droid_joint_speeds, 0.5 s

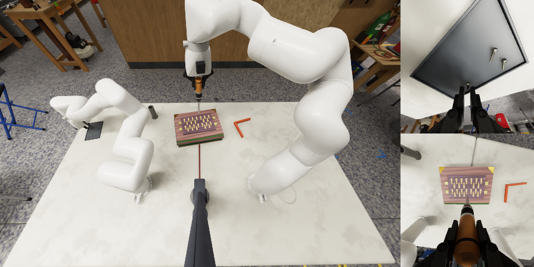R joints 28 5 15 82 -1 94 33, 422 1 404, -1 0 -100, 18 -98 -1, 31. L joints 13 76 -79 106 87 63 147, 456 781 37, 13 23 -97, -87 50 0, 10. Camera -91 -1 794, 53 -1 -85, -1 -100 0

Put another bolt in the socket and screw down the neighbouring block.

[0.00, 0.00, 0.00, 0.00, 0.00, 0.00, 0.00, 1.00, -0.01, 0.01, 0.03, 0.00, 0.02, -0.02, -0.01, 0.89]
